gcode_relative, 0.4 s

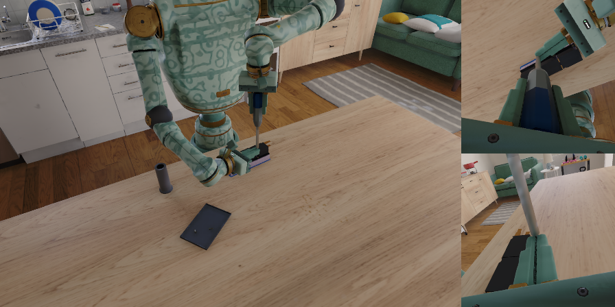R 424 -14 860, -25 95 -17, 97 25 0, 1. L 421 -2 1023, 0 0 -100, -60 -80 0, 29. Base. Camera 1135 -427 1517, -71 32 -63, 45 89 -5

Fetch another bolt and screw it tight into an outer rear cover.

T1 G91 G1 X0.4 Y0.1 Z-0.1 A0.5 B-0.2 C0.0 S14.7
T2 G91 G1 X0.0 Y0.0 Z0.0 A0.0 B0.0 C0.0 S0.0
